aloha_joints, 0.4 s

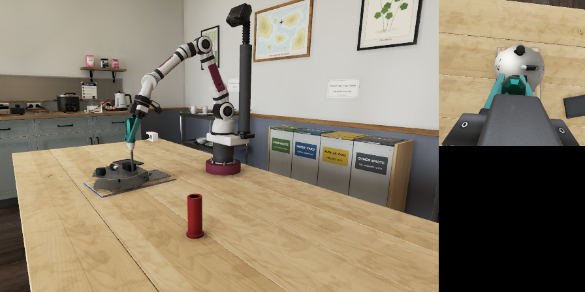R joints 10 15 116 2 30 -25, 433 -57 193, 41 1 -91, 0 -100 0, 31. Camera 809 1027 377, -60 -78 -19, -80 61 1
[0.171, 0.255, 2.017, 0.030, 0.530, -0.443, 0.39]

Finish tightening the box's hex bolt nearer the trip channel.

[0.169, 0.259, 2.025, 0.034, 0.510, -0.436, 0.00]
